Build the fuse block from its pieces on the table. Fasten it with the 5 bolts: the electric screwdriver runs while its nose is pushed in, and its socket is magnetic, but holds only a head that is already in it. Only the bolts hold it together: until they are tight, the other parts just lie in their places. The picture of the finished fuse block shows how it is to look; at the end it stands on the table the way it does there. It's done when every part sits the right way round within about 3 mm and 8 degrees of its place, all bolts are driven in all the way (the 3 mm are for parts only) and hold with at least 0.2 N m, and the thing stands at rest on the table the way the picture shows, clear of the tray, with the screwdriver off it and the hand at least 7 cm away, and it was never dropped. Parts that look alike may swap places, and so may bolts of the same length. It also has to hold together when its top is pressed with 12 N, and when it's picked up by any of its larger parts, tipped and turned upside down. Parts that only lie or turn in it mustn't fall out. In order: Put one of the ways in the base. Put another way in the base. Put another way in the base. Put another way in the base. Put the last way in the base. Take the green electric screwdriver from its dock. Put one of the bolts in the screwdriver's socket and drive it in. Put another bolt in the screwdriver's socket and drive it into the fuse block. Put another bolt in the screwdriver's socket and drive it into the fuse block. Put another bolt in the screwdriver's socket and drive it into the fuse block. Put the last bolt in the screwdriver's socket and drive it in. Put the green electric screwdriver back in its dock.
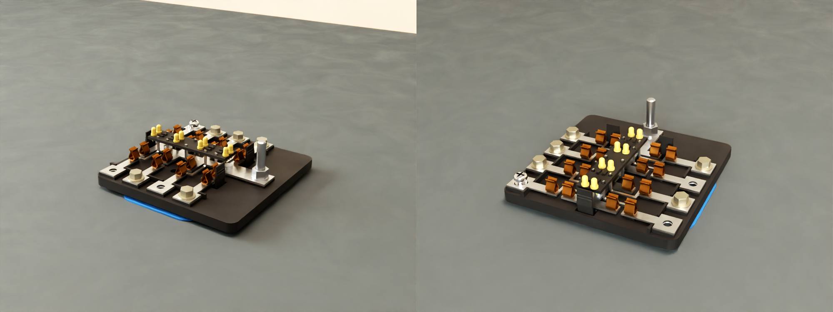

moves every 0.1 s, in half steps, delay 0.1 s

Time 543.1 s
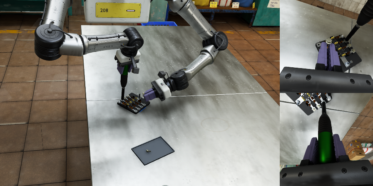C535 R501671534486596524415500448031e434620490 L527697522414537466463500593004e616657598

hold
hold
hold
hold
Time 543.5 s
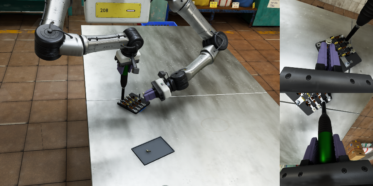C535 R501671534486596524415500448031e434620490 L527697522414537466463500593004e616657598

hold
hold
R500506500e493538510
R500508500 L497500500
